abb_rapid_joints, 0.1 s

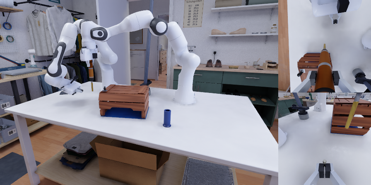R joints -22 23 -5 135 40 84 13, 393 -393 102, -34 85 -40, 93 36 -1, 2. L joints 56 31 6 77 -3 71 -15, 417 -261 318, 1 -2 -100, -97 -23 0, 31. Camera 1372 522 468, -88 -37 -29, -39 92 -1
T_ROB_R: MoveAbsJ [-21.6,23.4,-4.9,135.5,39.5,84.1,13.2], vmax, fine, tool0;
T_ROB_R: g_MoveTo 2.0;
T_ROB_L: MoveAbsJ [55.8,30.9,5.7,77.2,-2.9,70.5,-15.1], vmax, fine, tool0;
T_ROB_L: g_MoveTo 30.9;

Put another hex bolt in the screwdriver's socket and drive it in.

T_ROB_R: MoveAbsJ [-21.6,27.1,-1.2,135.8,49.5,86.8,12.9], vmax, fine, tool0;
T_ROB_R: g_MoveTo 3.3;
T_ROB_L: MoveAbsJ [55.9,30.9,5.7,77.1,-2.9,70.8,-15.0], vmax, fine, tool0;
T_ROB_L: g_MoveTo 0.0;
